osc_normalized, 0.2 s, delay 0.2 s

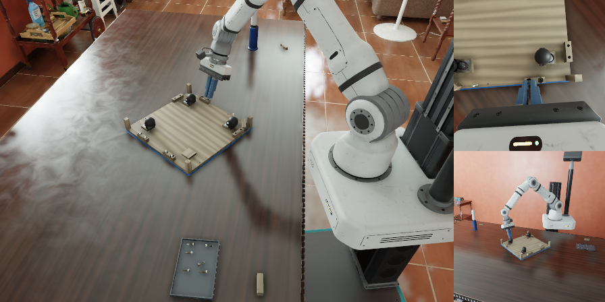R 440 -445 43, 29 25 -93, 67 -74 1, 5. Base. Camera 486 645 776, -7 -73 -68, -99 10 0

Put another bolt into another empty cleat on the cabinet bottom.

[-0.001, -0.004, -0.005, 0.000, 0.000, 0.000, 0.92, 0.000, 0.000, 0.000]
